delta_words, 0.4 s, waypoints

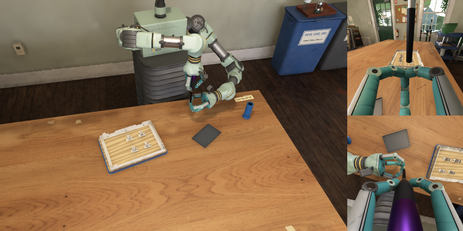R 104 868 1015, -2 100 -2, -100 -2 -5, 24, tips 0 -22 144, 17 8 144, -17 8 144. L 106 1010 1007, -88 7 -46, -43 -50 75, 0, tips 0 8 132, 7 -4 133, -7 -4 133. Base. Camera 1165, 1 73 68, 100 -2 0

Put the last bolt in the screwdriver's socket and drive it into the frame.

R right 2 down 2 near 3 close 15t502525485i469478472m523487484 L right 0 tipaway 0t500497499i494502496m505503497 B500500500
